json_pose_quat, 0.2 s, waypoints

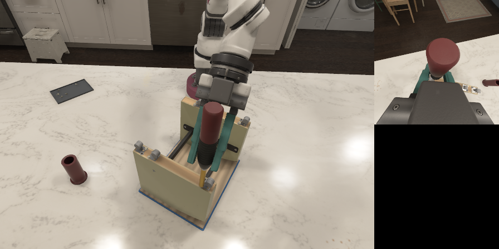R 571 -58 291, 63 -23 -75, -35 -94 0, 30. Camera 796 -96 610, -69 2 -72, -1 100 4
{"arm": {"position": [0.571, -0.058, 0.291], "rotation": [0.062, 0.919, -0.166, 0.351], "gripper": 0.030}}

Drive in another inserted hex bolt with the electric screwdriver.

{"arm": {"position": [0.571, -0.058, 0.288], "rotation": [0.063, 0.920, -0.166, 0.350], "gripper": 0.000}}
